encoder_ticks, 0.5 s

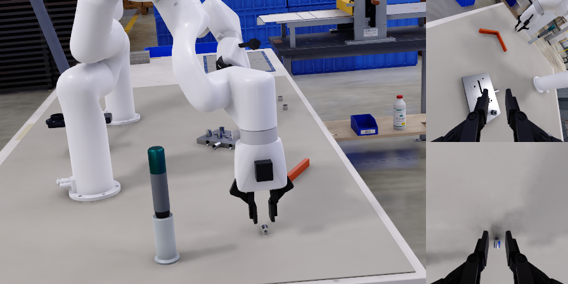R joints -20 20 -17 125 10 36 -138, 447 -621 44, 0 0 -100, 100 6 0, 28. L joints 17 2 3 138 80 52 -86, 440 34 168, 0 -83 -56, -71 -39 58, 28. Camera 347 -1870 588, 1 95 -30, 100 -3 -7
1817,2281,1859,3472,2162,2453,480,28,2242,2071,2085,3618,2959,2637,1073,28

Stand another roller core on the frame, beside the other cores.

1802,2312,1870,3467,2178,2425,458,0,2242,2071,2085,3618,2959,2638,1073,28
